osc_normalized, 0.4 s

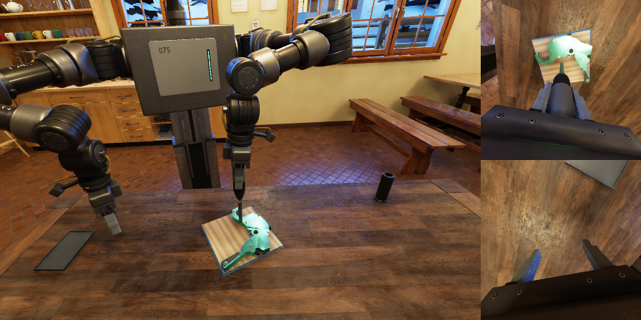R 389 -299 143, 0 0 -100, -97 -26 0, 80. L 445 61 216, -2 -10 -99, 97 -25 1, 35. Base. Camera 938 -85 572, -83 26 -49, 33 94 -5

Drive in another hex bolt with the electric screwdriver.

[0.000, 0.000, 0.000, 0.000, 0.000, 0.000, -0.46, -0.059, 0.045, 0.002, 0.000, 0.000, 0.000, 1.00, 0.000, 0.000, 0.000]
